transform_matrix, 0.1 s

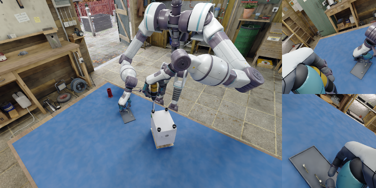R 562 -123 29, -5 1 -100, 99 -16 -5, 0, tips 24 45 133, 27 72 135, 9 54 92. L 577 160 346, 1 -2 -100, -61 79 -3, 27, tips 22 -32 153, 34 -77 154, 9 -81 154. Base. Camera 1087 481 843, -60 -49 -64, -60 80 -5
right matrix: 0.159 0.986 -0.052 0.562 0.987 -0.159 0.011 -0.123 0.003 -0.053 -0.999 0.029; gripper: 0.000; thumb: 0.024 0.045 0.133; index: 0.027 0.072 0.135; middle: 0.009 0.054 0.092
left matrix: -0.794 -0.608 0.015 0.577 -0.608 0.794 -0.023 0.160 0.002 -0.028 -1.000 0.346; gripper: 0.027; thumb: 0.022 -0.032 0.153; index: 0.034 -0.077 0.154; middle: 0.009 -0.081 0.154
base: 0.000 0.000 0.000

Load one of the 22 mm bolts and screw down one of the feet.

right matrix: 0.159 0.986 -0.051 0.562 0.987 -0.159 0.011 -0.123 0.003 -0.053 -0.999 0.030; gripper: 0.001; thumb: 0.024 0.045 0.134
left matrix: -0.794 -0.608 0.015 0.577 -0.608 0.794 -0.022 0.160 0.002 -0.027 -1.000 0.344; gripper: 0.012; thumb: 0.023 -0.064 0.142; index: 0.032 -0.065 0.150; middle: 0.008 -0.063 0.146
